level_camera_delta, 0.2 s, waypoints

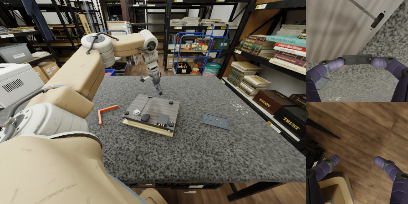R 661 383 -98, 30 95 13, 43 -2 -90, 65, tips 0 -41 146, 0 40 147. L 35 367 563, 22 97 12, -30 -6 95, 45, tips 0 32 130, 0 -30 130. Base. Head 45 39. Camera 1263, 0 63 78, 100 0 0

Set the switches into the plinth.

R500500500500500500501t500500500i500501500 L494504505510531506485t500497499i500504499 B500500500 E495500
